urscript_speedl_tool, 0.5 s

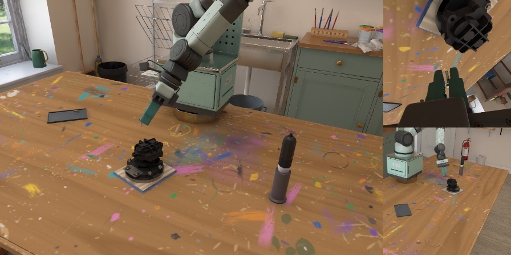R -124 405 811, -52 81 -26, 11 -24 -96, 11. Camera 545, 2 47 88, 100 -3 0

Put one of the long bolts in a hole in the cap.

speedl(in_tool([-0.078, -0.036, 0.037, 0.10, -0.05, 0.68]), a=5)
rq_move(254)
